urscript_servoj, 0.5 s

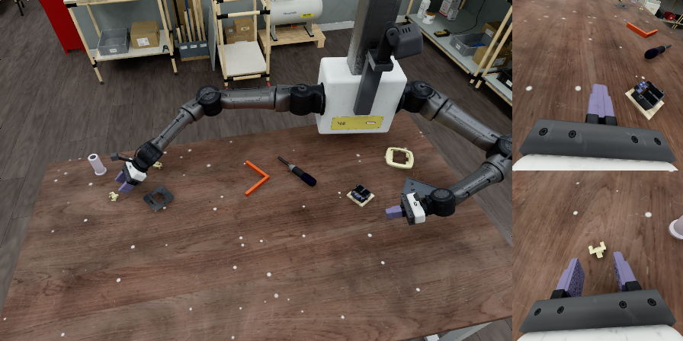R joints 89 98 -106 60 59 -30 -130, 311 -956 818, 38 -72 -59, -88 -47 0, 49. L joints 81 46 -96 108 145 -28 109, 491 46 840, 0 -94 -34, -100 0 0, 0. Torso joints 147. Base. Camera 1138 -414 1824, -66 -1 -75, 1 100 -2
servoj([1.5566, 1.7032, -1.8544, 1.0400, 1.0307, -0.5172, -2.2724]) # right
rq_move(122) # right
servoj([1.4135, 0.7990, -1.6679, 1.8858, 2.5264, -0.4814, 1.8972]) # left
rq_move(255) # left
set_torso([0.147])
set_base([0.000, 0.000, 0.0000])

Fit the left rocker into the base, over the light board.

servoj([1.5392, 1.6614, -1.8817, 0.9663, 1.0962, -0.4742, -2.3052]) # right
servoj([1.4140, 0.7984, -1.6678, 1.8847, 2.5264, -0.4814, 1.8975]) # left
